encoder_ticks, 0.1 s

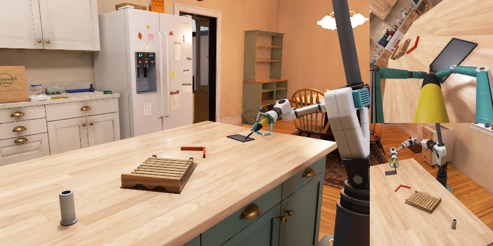R joints 86 74 -92 94 -29 49 -102, 632 -195 46, 24 85 -47, 6 -50 -86, 19, tips 0 -16 166, 14 9 166, -14 9 166. Torso joints 168. Base. Camera -257 1259 446, 69 -69 -20, -71 -71 -1
3029,2886,1006,3120,1722,2602,886,19,0,-16,166,14,9,166,-14,9,166,168,0,0,2048

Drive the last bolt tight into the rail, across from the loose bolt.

3017,2908,1023,3165,1676,2547,809,5,0,2,154,-14,-5,144,11,-6,145,168,0,0,2048
